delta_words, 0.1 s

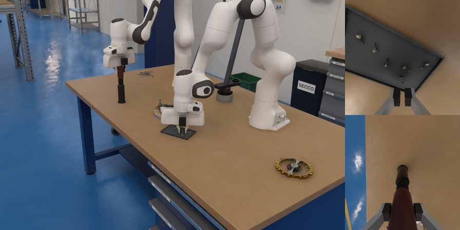R -288 522 1799, 0 100 0, 69 0 73, 35. L 60 679 1368, 0 100 0, 100 0 -8, 7. Camera 713, 1 40 92, 100 -2 0

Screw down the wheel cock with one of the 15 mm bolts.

R right 0 tipaway 0 close 35 L right 1 down 5 away 1 ccw 5 open 2
